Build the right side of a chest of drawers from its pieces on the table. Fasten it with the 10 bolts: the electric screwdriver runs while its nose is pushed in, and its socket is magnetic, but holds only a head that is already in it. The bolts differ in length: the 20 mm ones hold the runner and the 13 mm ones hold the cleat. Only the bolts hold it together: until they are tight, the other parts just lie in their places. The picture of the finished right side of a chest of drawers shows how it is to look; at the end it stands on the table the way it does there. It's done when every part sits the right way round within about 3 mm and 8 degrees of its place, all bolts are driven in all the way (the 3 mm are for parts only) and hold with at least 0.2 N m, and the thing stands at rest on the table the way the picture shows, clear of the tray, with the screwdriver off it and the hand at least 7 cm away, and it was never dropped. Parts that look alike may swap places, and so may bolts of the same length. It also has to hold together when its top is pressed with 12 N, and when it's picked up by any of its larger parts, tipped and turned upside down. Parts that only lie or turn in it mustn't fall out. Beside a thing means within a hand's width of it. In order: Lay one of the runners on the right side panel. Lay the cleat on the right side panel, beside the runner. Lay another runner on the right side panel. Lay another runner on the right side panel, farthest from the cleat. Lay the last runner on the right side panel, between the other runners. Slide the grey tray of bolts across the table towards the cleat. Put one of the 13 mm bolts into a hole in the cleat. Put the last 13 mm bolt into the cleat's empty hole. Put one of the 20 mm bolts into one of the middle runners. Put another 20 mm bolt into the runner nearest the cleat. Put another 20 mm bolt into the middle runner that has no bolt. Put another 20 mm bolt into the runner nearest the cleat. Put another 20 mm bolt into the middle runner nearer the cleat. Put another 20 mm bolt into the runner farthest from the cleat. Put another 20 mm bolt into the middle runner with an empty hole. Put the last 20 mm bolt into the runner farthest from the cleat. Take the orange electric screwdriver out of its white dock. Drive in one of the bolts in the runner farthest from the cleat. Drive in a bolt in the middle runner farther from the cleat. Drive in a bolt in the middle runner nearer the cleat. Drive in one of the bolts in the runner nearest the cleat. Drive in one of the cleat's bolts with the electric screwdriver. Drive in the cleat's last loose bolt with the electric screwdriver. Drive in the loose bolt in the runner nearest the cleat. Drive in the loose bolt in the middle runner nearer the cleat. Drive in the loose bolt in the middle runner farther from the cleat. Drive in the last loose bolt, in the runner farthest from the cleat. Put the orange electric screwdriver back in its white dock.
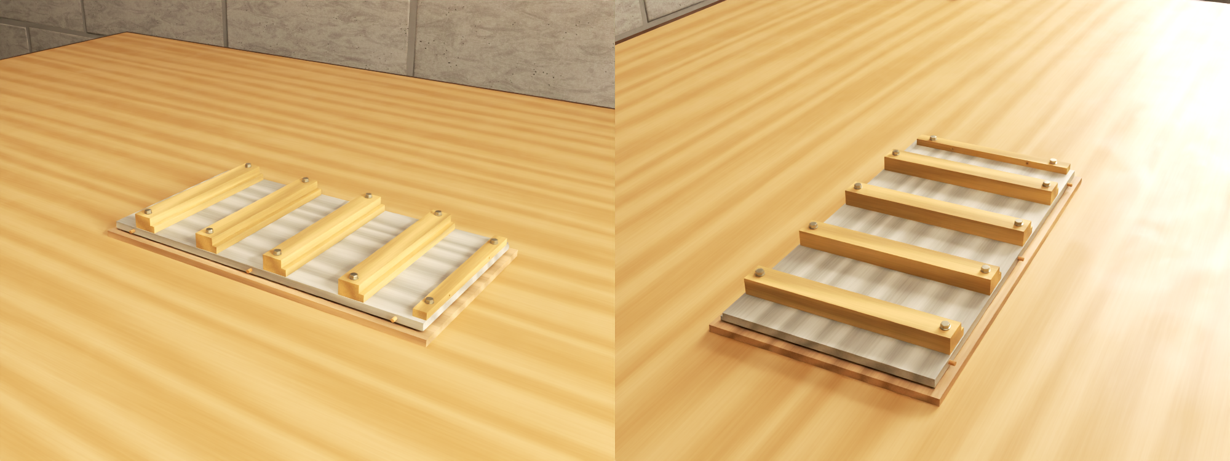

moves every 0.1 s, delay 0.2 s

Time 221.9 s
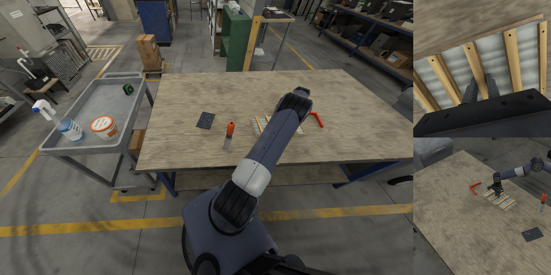C552 R620664406500600500600500505021e571576344

R498502499
hold
R499502499
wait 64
R499501499500500500514
R499501499500500500505
hold
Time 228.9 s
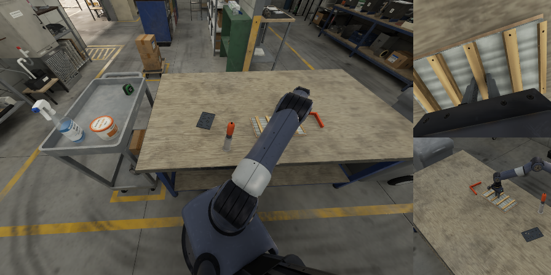C552 R620664406500600500600500505021e571576344

hold
hold
hold
R499501500500500500509
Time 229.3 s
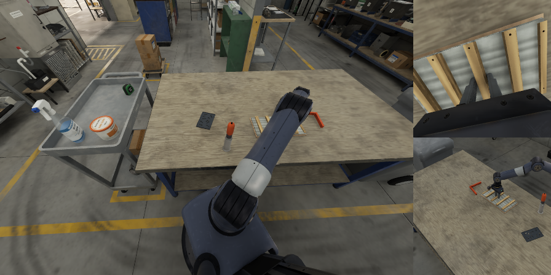C552 R620664406500600500600500505026e571576344

R499500500
R500498500
R500489500
R495480500501500500505
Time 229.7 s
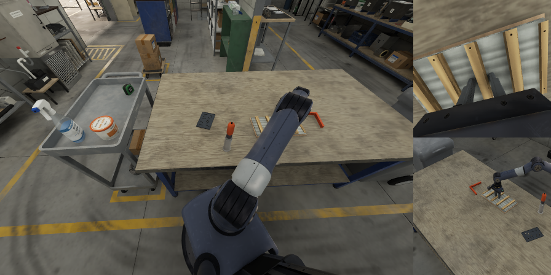C552 R620664406500600500600500505035e571576344

R479479501
R462483502500501500505
R450488504
R447492503500502500505
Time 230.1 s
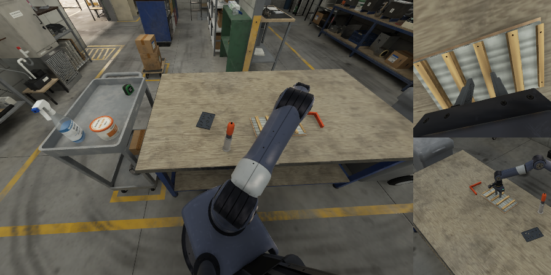C552 R614657407500600501600500505044e568570342

R446493502500503500500
R446491502500503501506
R447492503500502501500
R446493504500502500505
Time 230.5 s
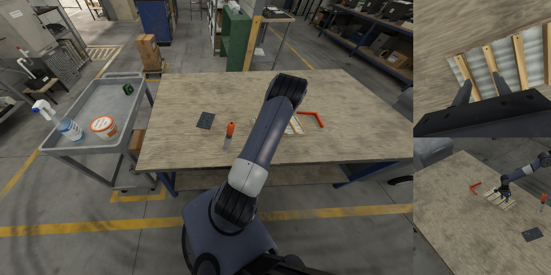C552 R591654408500600501600500501055e556558342

R447493504499503500500
R449492504500503501505
R450493505500503501500
R450495506500503500505
